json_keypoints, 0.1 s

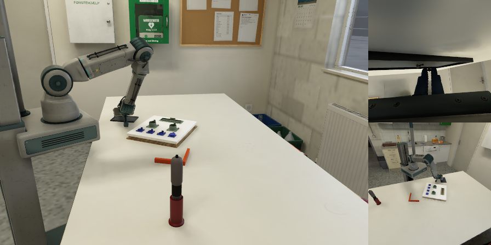R 482 300 23, 23 84 -49, -96 26 0, 6. Base. Camera -253 -1186 569, 60 72 -34, 77 -64 2
{"arm": {"points": [453.8, 199.0, 81.6, 494.1, 296.6, 23.1, 469.0, 303.4, 23.1]}, "base": [0.0, 0.0, 0.000]}

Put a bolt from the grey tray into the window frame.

{"arm": {"points": [459.0, 194.9, 99.6, 493.2, 293.8, 39.8, 473.7, 298.7, 40.3]}}
